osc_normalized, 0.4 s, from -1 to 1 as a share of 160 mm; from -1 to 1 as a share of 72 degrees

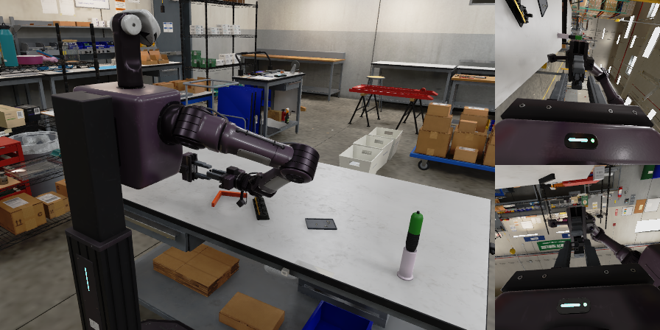R 379 -39 189, -1 100 1, -100 -1 1, 24. L 377 -19 189, 1 -100 -1, 0 -1 100, 36. Base. Camera -655 -864 719, 79 51 -35, 55 -84 2

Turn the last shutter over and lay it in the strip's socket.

[-0.001, -0.010, 0.000, 0.000, 0.000, 0.000, 0.78, -0.001, 0.012, -0.001, 0.000, 0.000, 0.000, 0.35, 0.000, 0.000, 0.000]
